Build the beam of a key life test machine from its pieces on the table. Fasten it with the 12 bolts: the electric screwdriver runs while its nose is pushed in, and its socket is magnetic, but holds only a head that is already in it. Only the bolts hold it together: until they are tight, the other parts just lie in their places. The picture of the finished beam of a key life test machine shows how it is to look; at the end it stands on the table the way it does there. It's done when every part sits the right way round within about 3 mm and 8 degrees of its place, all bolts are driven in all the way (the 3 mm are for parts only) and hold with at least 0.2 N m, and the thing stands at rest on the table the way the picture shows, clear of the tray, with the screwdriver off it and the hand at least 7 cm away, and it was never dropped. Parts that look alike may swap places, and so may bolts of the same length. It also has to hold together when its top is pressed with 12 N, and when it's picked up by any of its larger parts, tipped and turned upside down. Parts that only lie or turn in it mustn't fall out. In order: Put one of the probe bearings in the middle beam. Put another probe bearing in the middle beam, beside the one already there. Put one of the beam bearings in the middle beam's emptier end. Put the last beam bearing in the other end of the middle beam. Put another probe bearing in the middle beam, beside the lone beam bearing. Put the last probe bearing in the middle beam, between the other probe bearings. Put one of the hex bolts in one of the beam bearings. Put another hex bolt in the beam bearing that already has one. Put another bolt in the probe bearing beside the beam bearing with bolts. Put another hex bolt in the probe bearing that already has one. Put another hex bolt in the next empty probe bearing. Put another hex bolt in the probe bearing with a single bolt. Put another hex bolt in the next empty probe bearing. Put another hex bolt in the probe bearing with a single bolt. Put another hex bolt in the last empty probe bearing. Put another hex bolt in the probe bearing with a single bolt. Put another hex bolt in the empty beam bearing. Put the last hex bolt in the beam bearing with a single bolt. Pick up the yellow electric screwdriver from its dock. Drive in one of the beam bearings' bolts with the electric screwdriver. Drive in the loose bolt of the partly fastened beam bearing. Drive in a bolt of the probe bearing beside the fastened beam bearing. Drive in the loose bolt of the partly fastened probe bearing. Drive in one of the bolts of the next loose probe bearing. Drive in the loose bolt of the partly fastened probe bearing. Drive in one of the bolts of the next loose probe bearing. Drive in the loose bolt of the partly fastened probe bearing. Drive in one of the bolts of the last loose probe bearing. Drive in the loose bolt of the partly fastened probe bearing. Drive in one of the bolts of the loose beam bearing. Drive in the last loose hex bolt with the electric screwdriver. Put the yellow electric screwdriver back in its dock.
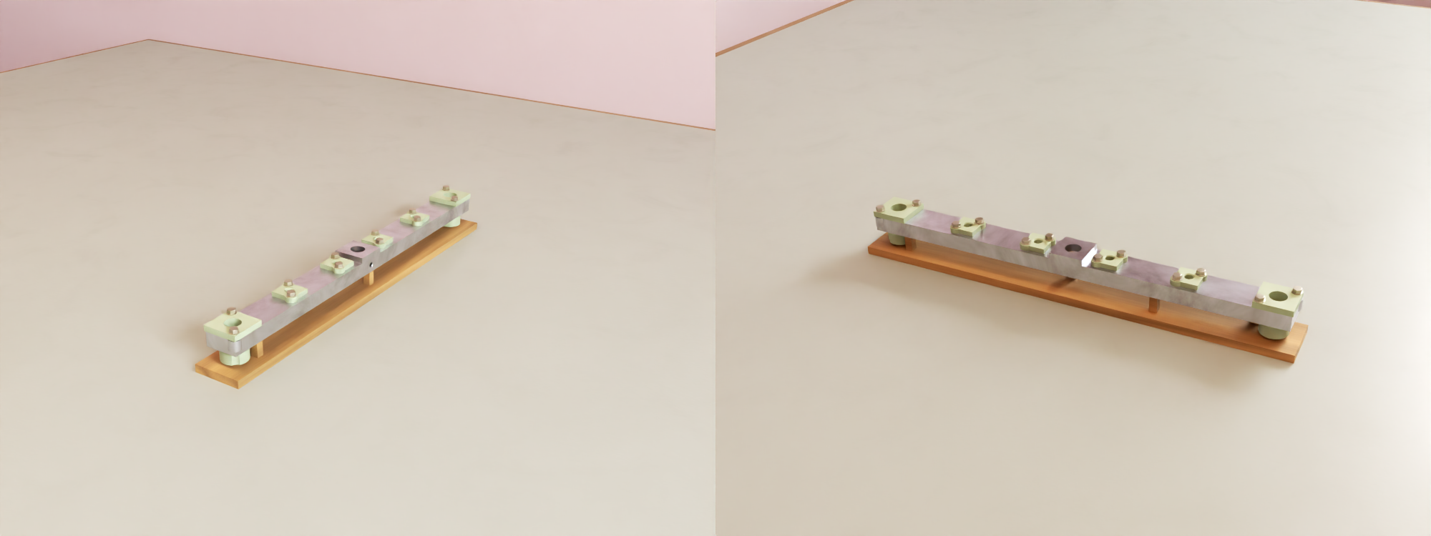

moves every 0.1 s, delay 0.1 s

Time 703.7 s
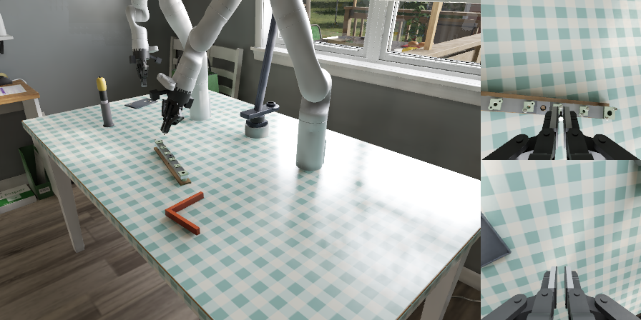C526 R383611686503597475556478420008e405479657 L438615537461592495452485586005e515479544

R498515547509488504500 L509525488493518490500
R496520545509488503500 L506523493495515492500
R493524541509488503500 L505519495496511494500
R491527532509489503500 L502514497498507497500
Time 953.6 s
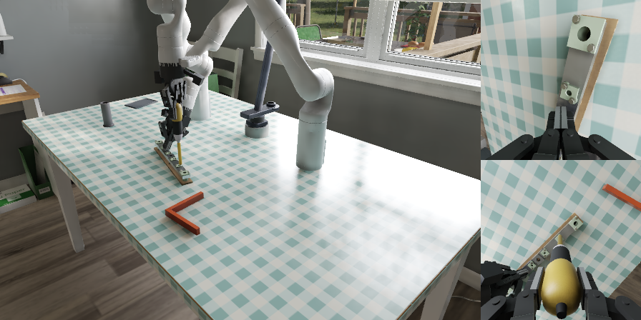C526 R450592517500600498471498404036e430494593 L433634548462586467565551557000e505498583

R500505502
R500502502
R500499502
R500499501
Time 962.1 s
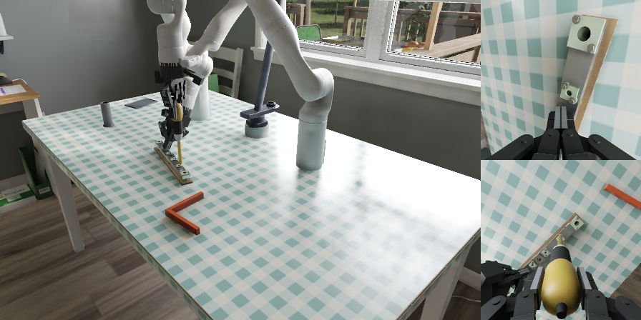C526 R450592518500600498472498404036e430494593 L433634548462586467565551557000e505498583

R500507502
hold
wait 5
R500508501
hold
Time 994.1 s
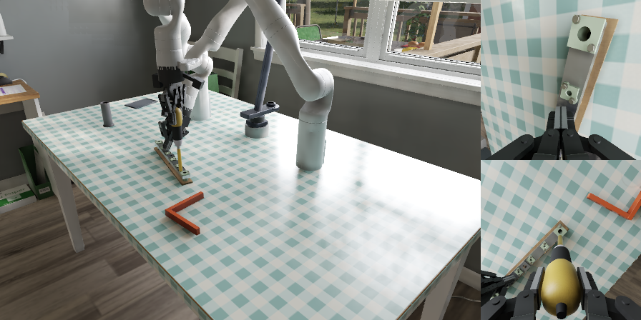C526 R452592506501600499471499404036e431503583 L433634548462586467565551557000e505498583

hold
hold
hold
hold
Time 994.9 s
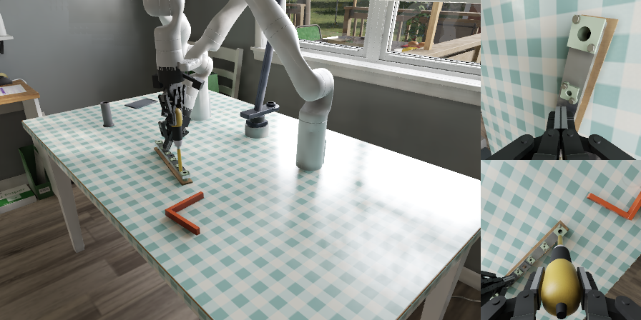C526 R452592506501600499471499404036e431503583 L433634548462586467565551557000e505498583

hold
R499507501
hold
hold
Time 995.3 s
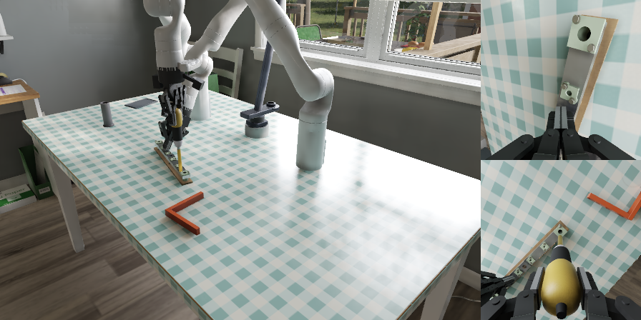C526 R452592506501600499472499404036e431503583 L433634548462586467565551557000e505498583

hold
R500507501
hold
hold
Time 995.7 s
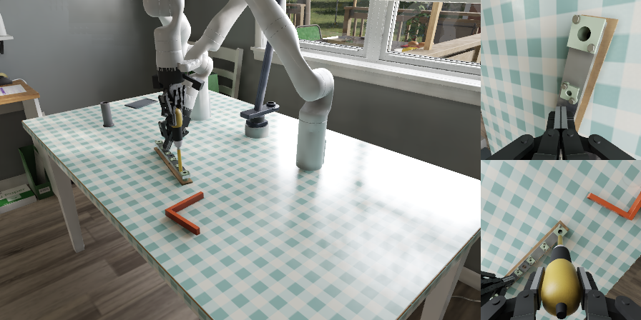C526 R452592506501600499471499404036e431503583 L433634548462586467565551557000e505498583

hold
hold
R499507501
hold
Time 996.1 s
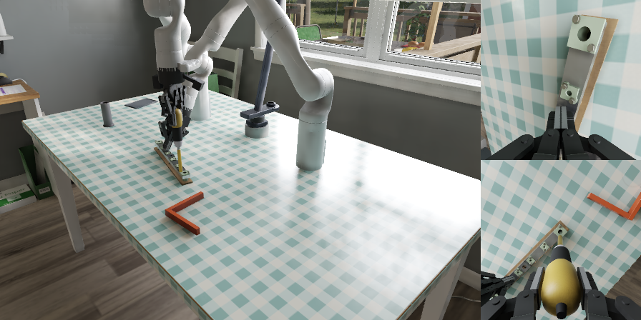C526 R452592506501600499472499404036e431503583 L433634548462586467565551557000e505498583

R500507501
hold
R500507501
R500507501
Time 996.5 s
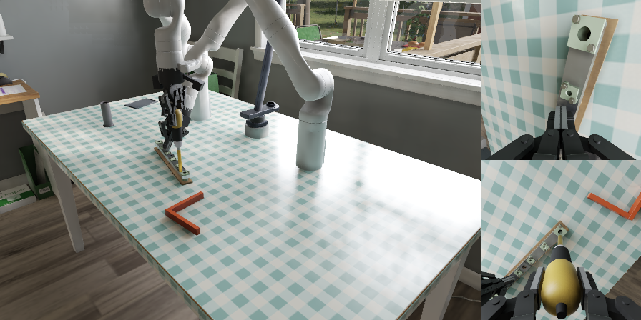C526 R452593506501600499471499404036e431503583 L433634548462586467565551557000e505498583

hold
R500507501
hold
hold
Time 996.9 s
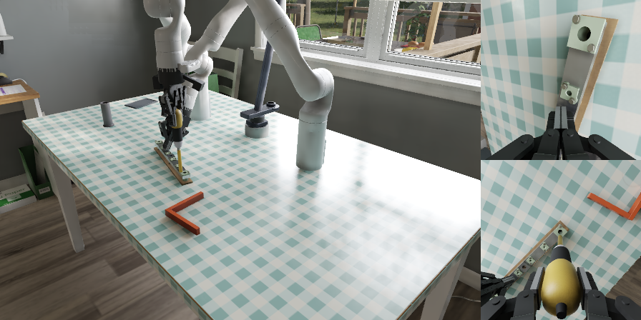C526 R452593506501600499471499404036e431503583 L433634548462586467565551557000e505498583

hold
hold
hold
hold
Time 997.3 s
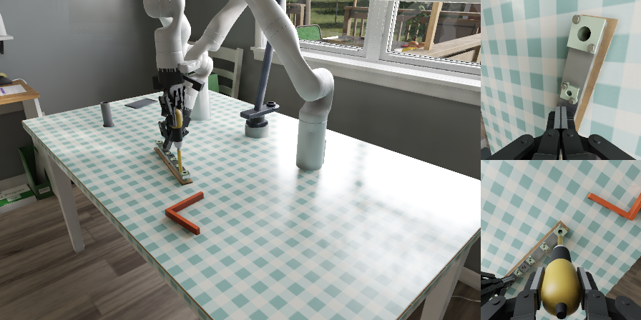C526 R452593506501600499472499404036e431503583 L433634548462586467565551557000e505498583

hold
hold
hold
hold
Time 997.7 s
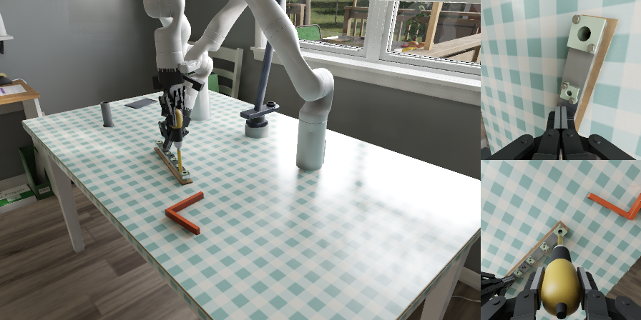C526 R452593506501600499471499404036e431503583 L433634548462586467565551557000e505498583

hold
hold
hold
hold
hold
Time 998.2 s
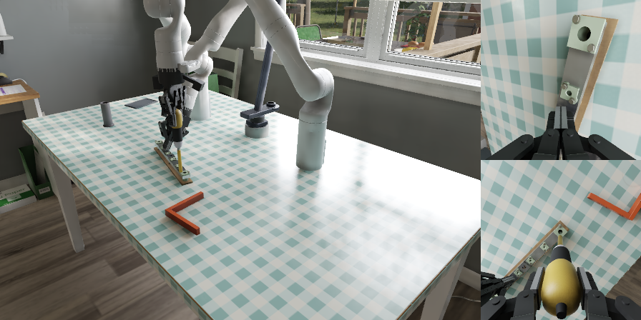C526 R452593506501600499471499404036e431503583 L433634548462586467565551557000e505498583

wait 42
R500506501
R500504501
R500501500
R500497500
R500495500
R501491500
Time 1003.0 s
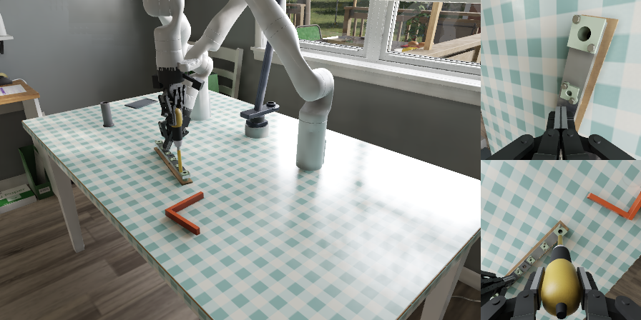C526 R452592506501600499471500404036e431503583 L433634548462586467565551557000e505498583

R503488499
R508489498
R511497497
R512500496
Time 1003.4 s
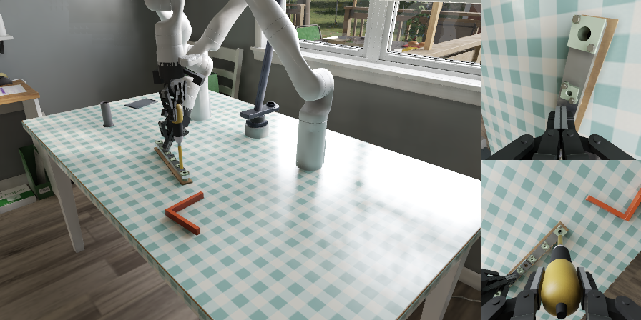C526 R454589506501600500472500404036e434504582 L433634548462586467565551557000e505498583

R511500495
R509503497
R504505499
R502505500
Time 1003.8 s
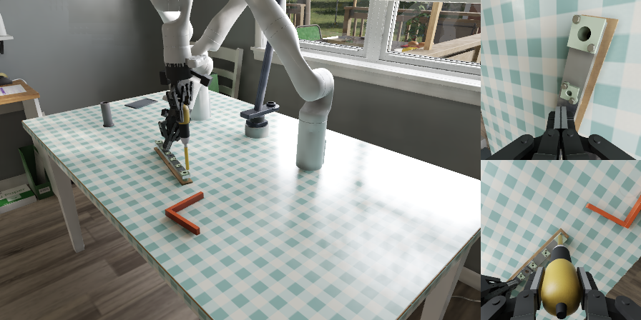C526 R458590504501600500471500404036e436505580 L433634548462586467565551557000e505498583

R502503500
R501504501
R500506501
R500507501
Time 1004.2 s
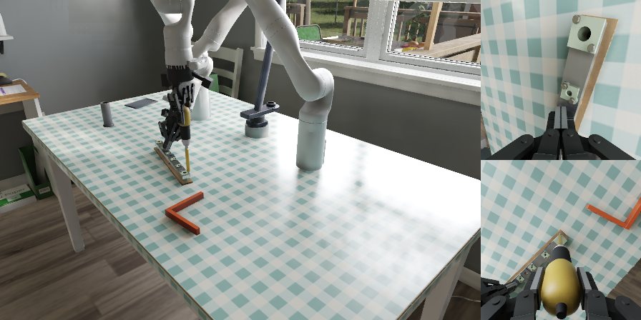C526 R458591504500600499471499404036e436505581 L433634548462586467565551557000e505498583

R500507501
R499507501
R499507500
hold
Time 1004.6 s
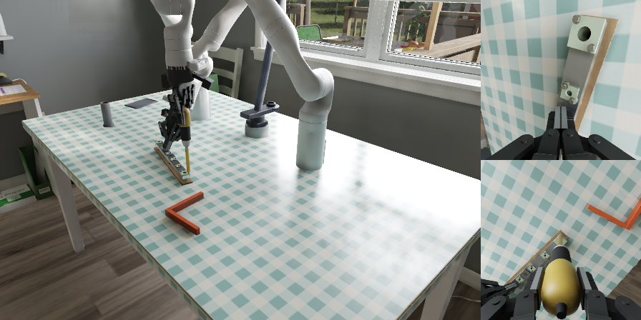C526 R458591504501600499472499404036e435505580 L433634548462586467565551557000e505498583

R500507501
hold
hold
R499506501
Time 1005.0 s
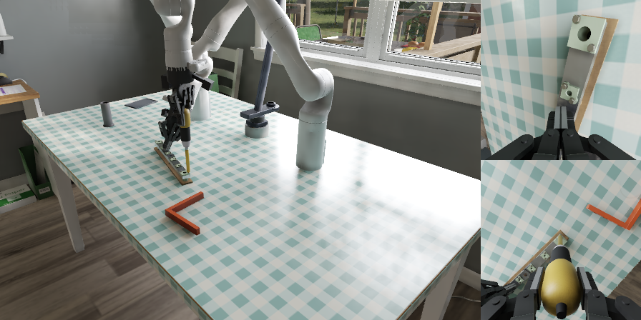C526 R458592504501600499471499404036e436505581 L433634548462586467565551557000e505498583

hold
hold
hold
hold
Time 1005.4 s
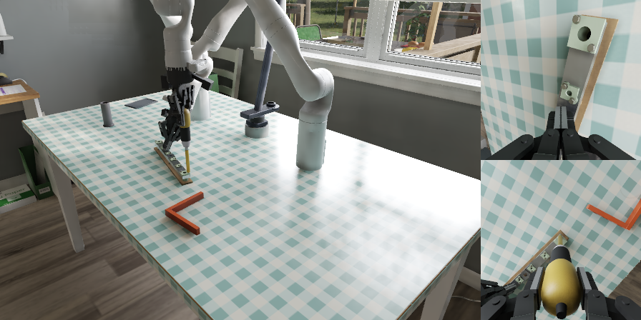C526 R458592504501600499471499404036e435505581 L433634548462586467565551557000e505498583

hold
hold
hold
R500507501
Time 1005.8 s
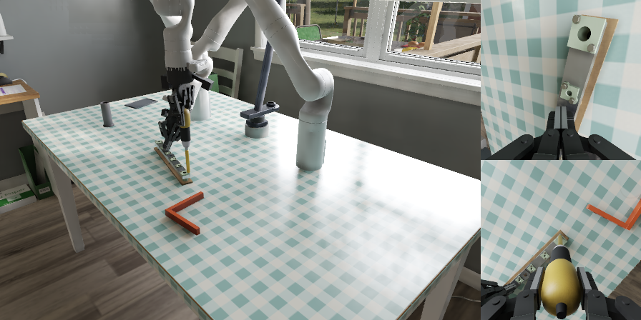C526 R458592504501600499471499404036e435505581 L433634548462586467565551557000e505498583

hold
R500507501
R499507501
hold
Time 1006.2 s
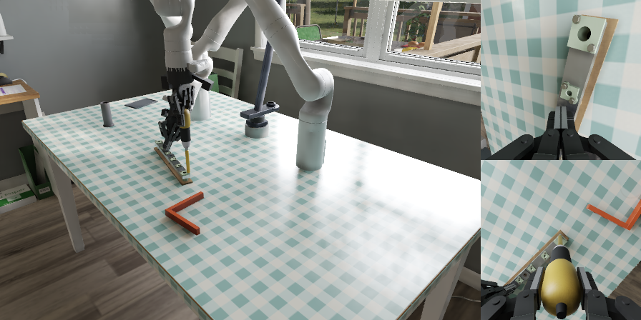C526 R458592504501600499471499404036e435505581 L433634548462586467565551557000e505498583

hold
R500507501
hold
hold
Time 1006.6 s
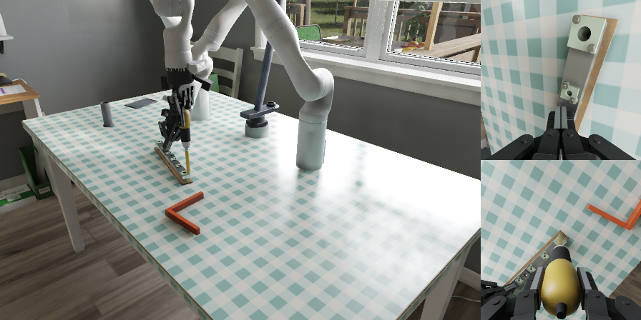C526 R458592504501600499471499404036e435505580 L433634548462586467565551557000e505498583

hold
R499507502
hold
hold
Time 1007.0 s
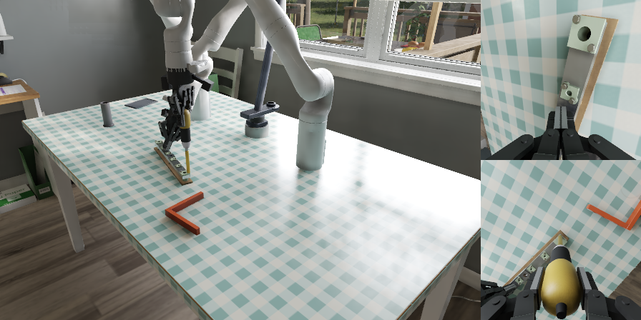C526 R458593504501600499472499404036e435504581 L433634548462586467565551557000e505498583

hold
R500507501
hold
hold
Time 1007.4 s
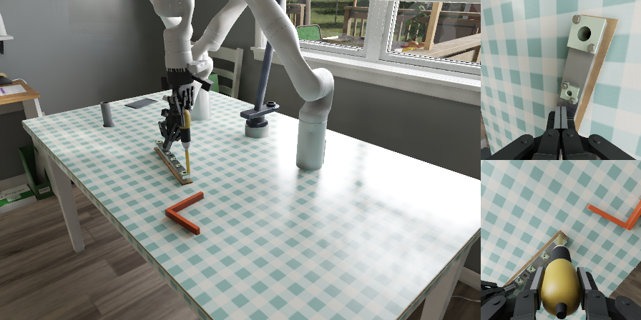C526 R458593504501600499471499404036e435505581 L433634548462586467565551557000e505498583

R500507501
hold
hold
R500507501
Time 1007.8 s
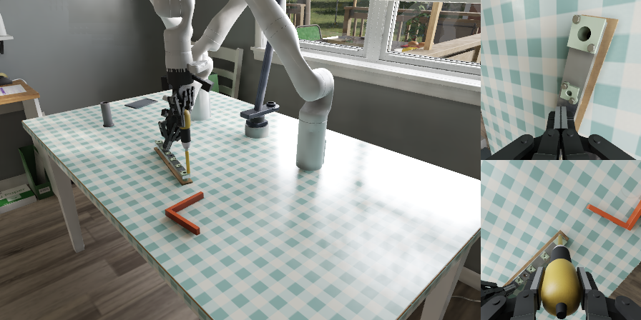C526 R458593504501600499472499404036e435505580 L433634548462586467565551557000e505498583

hold
hold
hold
hold
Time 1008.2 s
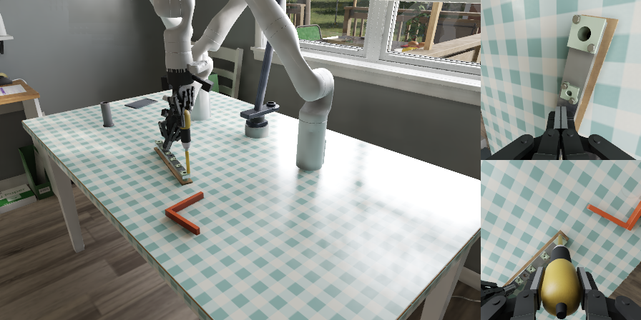C526 R458593504501600499471499404036e435505580 L433634548462586467565551557000e505498583

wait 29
R500505501
R500503501
R500500500
R500497500
R500493500
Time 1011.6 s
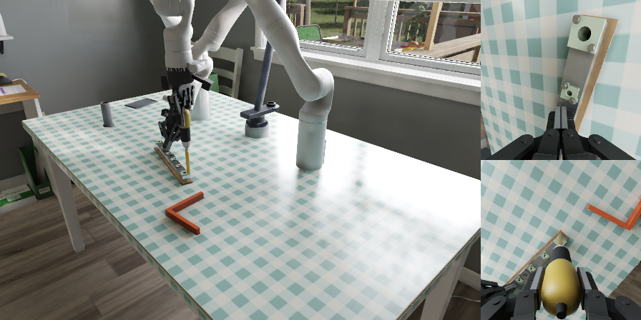C526 R458592504501600499471499404036e436505580 L433634548462586467565551557000e505498583

R500486500
R500477501
R500473501
R500468501 L500508500
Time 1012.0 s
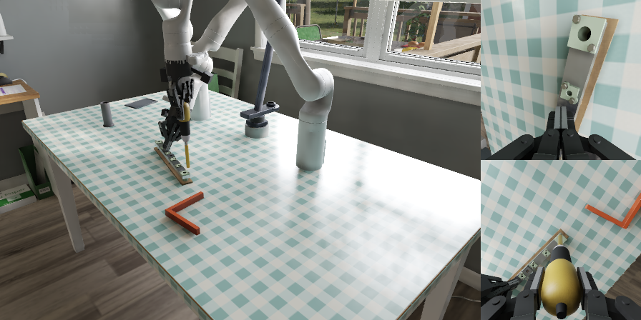C526 R458585505501600500471500404036e437504581 L433634548462586467565551557000e505498583

R499461502 L500506499
R495463506500503500500 L500501499
R490471512500506500500 L500494498
R482481521500510500500 L503482498
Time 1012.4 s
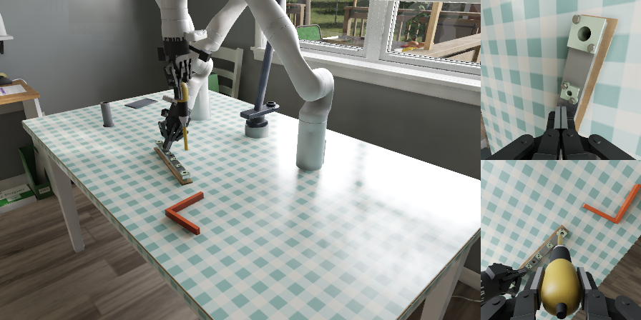C526 R456570507501600500468500405036e438501584 L433634548462586467565550557000e505498582

R475486528500514500500 L507470498
R470492534500517500500 L514464498e529474484
R468493538501518500500 L518461495500500500540
R467492540501518500500 L522459489
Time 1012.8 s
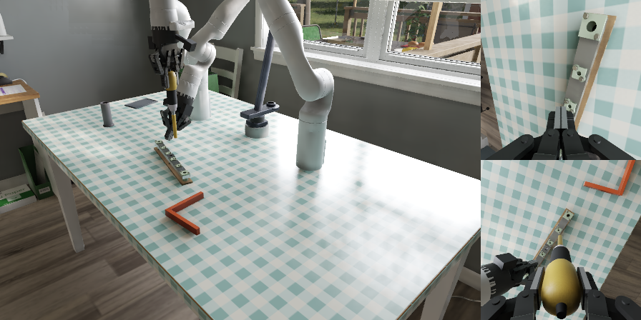C526 R445566521500600499447499415036e431489599 L438619547462586467565551557000e516487575

R466492540501518500500 L524461482
R467492539501518500500 L523467480
R469491539500518500500 L519473480
R469491540500518500500 L514482484
